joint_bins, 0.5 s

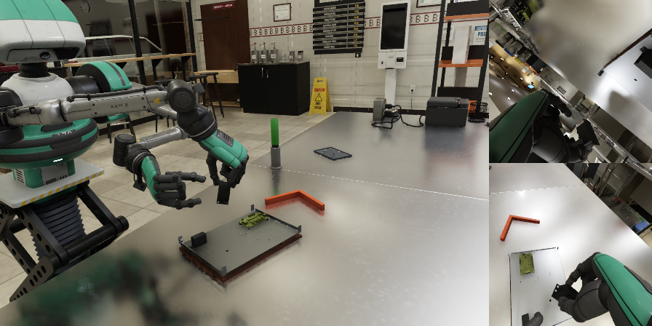R joints 105 12 -92 59 101 -64 20, 612 61 198, -31 11 -94, 82 53 -21, 10, tips 17 29 124, 17 64 126, 6 45 63, -10 43 56, -22 42 51. L joints 76 30 -86 117 -4 -81 -20, 560 25 183, 87 48 -10, -41 83 38, 33, tips 15 -13 124, 14 -79 125, 6 -44 69, -10 -41 60, -21 -39 55. Torso joints 208. Base. Camera 1040 -516 484, -52 79 -32, 85 53 -6

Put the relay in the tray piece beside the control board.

128 128 128 128 128 128 128 0 128 128 128 128 128 128 128 128 128 128 128 128 128 128 128 116 166 161 160 169 148 159 82 128 127 128 129 128 128 128 129 131 128 128 129 128 128 130 128 128 128 128
